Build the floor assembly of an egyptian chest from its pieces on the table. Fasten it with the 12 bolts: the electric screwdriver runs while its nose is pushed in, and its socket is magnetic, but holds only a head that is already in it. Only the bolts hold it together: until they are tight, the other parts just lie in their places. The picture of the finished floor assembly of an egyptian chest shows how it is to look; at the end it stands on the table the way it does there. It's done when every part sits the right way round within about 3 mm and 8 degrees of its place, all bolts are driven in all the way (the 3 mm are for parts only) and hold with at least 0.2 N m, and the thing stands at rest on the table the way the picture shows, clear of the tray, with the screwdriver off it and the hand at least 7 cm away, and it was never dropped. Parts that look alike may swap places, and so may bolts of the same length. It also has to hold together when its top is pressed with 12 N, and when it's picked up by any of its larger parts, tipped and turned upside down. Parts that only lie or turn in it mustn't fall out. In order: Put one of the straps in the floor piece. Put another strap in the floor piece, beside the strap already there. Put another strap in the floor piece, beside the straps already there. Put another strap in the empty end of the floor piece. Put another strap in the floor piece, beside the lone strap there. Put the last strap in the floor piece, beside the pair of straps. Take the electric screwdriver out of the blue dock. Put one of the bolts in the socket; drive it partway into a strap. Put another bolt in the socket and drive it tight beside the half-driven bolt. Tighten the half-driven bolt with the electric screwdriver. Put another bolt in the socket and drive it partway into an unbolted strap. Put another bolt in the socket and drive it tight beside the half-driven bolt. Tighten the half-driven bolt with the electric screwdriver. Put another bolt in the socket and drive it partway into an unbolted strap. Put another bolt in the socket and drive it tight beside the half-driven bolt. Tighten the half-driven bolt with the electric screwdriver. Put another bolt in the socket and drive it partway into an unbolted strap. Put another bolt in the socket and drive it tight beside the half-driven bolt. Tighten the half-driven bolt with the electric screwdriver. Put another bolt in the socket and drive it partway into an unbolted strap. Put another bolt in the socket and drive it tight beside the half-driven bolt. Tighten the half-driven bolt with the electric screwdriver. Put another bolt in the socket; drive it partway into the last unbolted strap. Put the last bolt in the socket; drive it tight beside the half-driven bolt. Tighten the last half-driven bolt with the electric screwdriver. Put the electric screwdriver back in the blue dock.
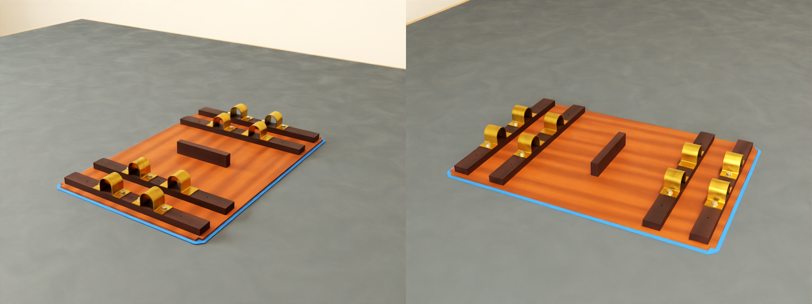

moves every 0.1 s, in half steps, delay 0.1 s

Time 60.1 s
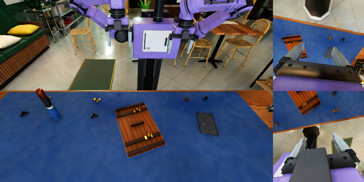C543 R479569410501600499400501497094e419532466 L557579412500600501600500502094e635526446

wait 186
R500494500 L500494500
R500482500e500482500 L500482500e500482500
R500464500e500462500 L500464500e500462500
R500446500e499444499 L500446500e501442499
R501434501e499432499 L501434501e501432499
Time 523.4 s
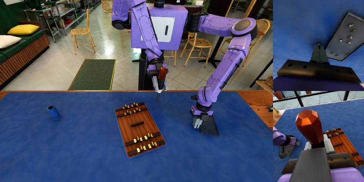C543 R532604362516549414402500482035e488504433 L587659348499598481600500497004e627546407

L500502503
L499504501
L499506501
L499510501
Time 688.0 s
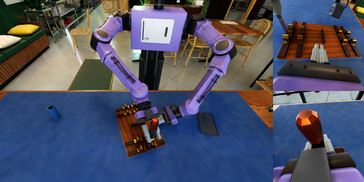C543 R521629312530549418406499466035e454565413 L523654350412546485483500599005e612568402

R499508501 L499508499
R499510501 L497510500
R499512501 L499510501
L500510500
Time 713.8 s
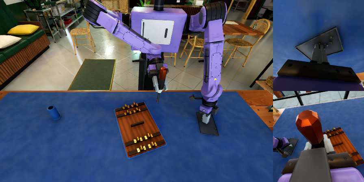C543 R532604363516550415402500482035e452533418 L605658355516597481578499563006e582531406

L500500500500500500497
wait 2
L500498503500500500509
L499500504
L496500504
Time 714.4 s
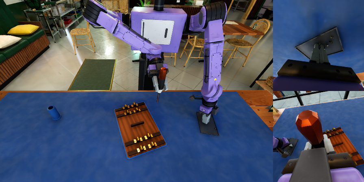C543 R532604363516550415402500482035e452533418 L605658355516597481578499563004e582531406

L494500506
hold
L497498506
L497498506
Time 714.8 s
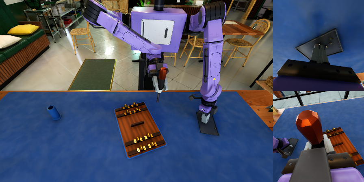C543 R532604363516550415402500482035e452533418 L604658356516597481578499563004e581531407

L496500507
L496502504
L497504503
L499506501
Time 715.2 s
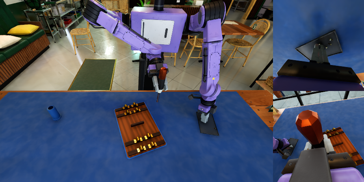C543 R532604363516550415402500482035e452533418 L603658356516597481578499563004e581531407

L500506500
L501508501
L500500500
hold
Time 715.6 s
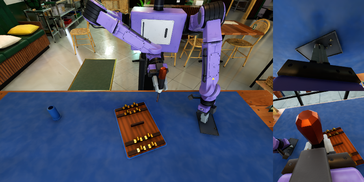C543 R532604363516550415402500482035e452533418 L603658357516597481578500563004e581531407

hold
hold
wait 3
L501500501500500500497
hold
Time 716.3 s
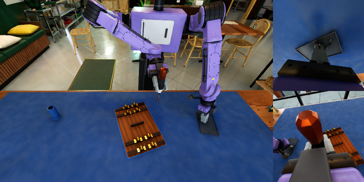C543 R532604363516550415402500482035e452533418 L603658356516597481578499563004e581531407

hold
hold
hold
L500498500
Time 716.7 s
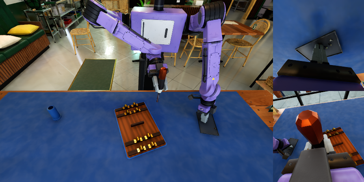C543 R532604363516550415402500482035e452533418 L603658357516597481578499563002e581531407

L500494500500500500509
L500488500
L500480500
L499484501500500500509
hold
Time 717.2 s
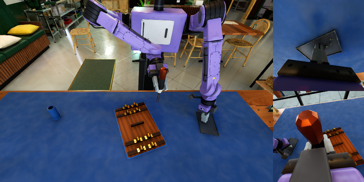C543 R532604363516550415402500482035e452533418 L603656356516597481578499563003e581529408

L500496500500500500509
hold
hold
hold
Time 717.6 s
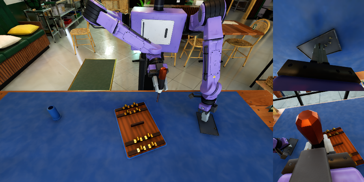C543 R532604363516550415402500482035e452533418 L603655356516597481578499563003e581529408

hold
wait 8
L501486501
L501470501
L491458503499496510500
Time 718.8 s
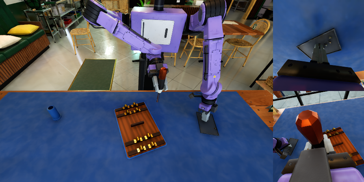C543 R532604363516550415402500482035e452533418 L604654356516597481578500563003e581527408

L476458507498490524500
L455470514500480542500
L439484518501474558500
L426492519501470569500
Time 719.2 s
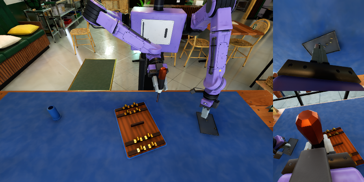C543 R532604363516550415402500482035e452533418 L597648358499598481570514570003e594520411

L421494519502468574500
L419492518506468575500
L421490519511470576500
L422488518513472576500
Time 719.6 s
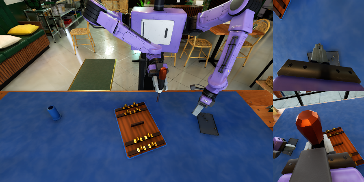C543 R532604363516550415402500482035e452533418 L583648361462590480545537581003e623525414

L425488518518472575500
L428488518521474575500
L432486519523476575500
L433484518526478575500
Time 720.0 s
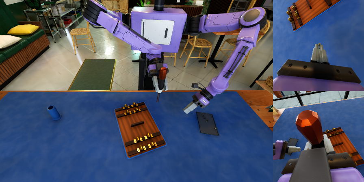C543 R532604363516550415402500482035e452533418 L570646365430568481514540591003e642543419

L435480519528482577500
L435480519529484575500
L438482519530488574500
L436482518532492570500
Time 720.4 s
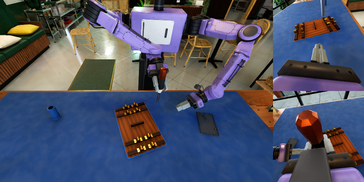C543 R532604363516550415402500482035e452533418 L558643368408536482491525596003e648561421

L435484516529494564500
L432486514525496554500
L432490508519498543500
L429494502514500531500
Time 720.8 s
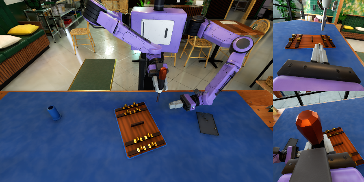C543 R532604363516550415402500482035e452533418 L546640370402507483483505598003e643573419

L428496498510500518500
L429498494
L435498491
L446498491500500500500
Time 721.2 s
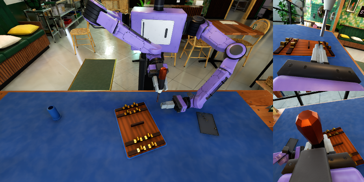C543 R532604363516550415402500482035e452533418 L534639369401499483483500599003e636578415

L459498495
L476498498
L489498500
hold
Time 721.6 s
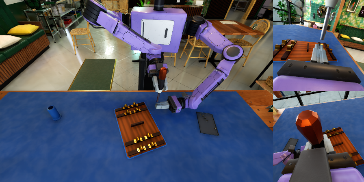C543 R532604363516550415402500482035e452533418 L529639368401499483483500599003e633579413

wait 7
L500498500
L501494501
L503492500
L503488500
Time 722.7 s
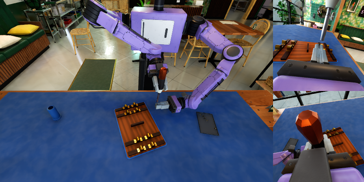C543 R532604363516550415402500482035e452533418 L529639368401499483483500599003e633579413

L503488500
L501488501
L500490503
L500490503
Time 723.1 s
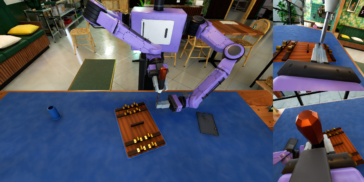C543 R532604363516550415402500482035e452533418 L529637368401499483483500599003e634578413

L501490501
L501490501
L503492500
L504492501
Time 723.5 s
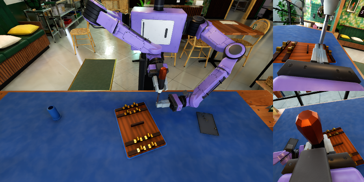C543 R532604363516550415402500482035e452533418 L530636368401500483483500599003e635577413

L504494501499500501509
L504494501
L503496503
hold
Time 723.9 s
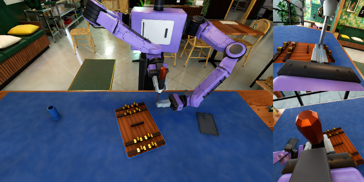C543 R532604363516550415402500482035e452533418 L530635368401499483483500599003e635577414

L501498501
L500502500
L499504499
L496506504
L496504507
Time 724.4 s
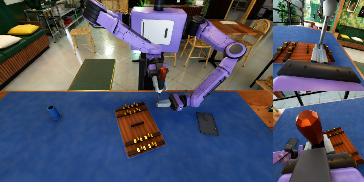C543 R532604363516550415402500482035e452533418 L530635368401499483483501599003e635577414

L497504508
L499500504
hold
hold
